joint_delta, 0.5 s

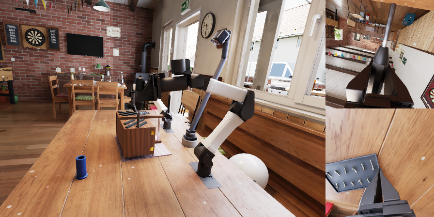R joints -62 52 53 76 89 -5, 259 -680 15, 0 4 -100, 84 55 2, 3. L joints 5 -36 113 23 86 -1, 380 261 349, 98 -15 -16, 15 99 0, 34. Camera 474 923 483, -28 -93 -24, -96 27 7

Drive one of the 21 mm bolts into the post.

R502465561463498458497 L500500500500500500490
